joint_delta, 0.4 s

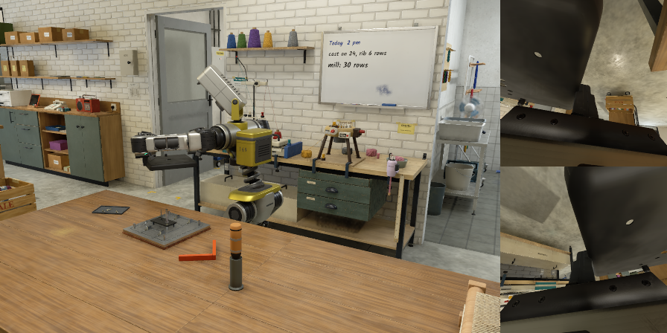R joints 68 21 -75 115 38 -117 105, 447 -85 143, 52 -26 -81, 48 88 2, 0. L joints 85 46 -90 93 76 -53 21, 586 166 144, 50 -30 -81, 49 87 -2, 0. Torso joints 353. Base. Camera -1237 1560 666, 59 -77 -24, -79 -61 0

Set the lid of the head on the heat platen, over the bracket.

R502493501499491515499500 L498499504510516505492501 B494500475
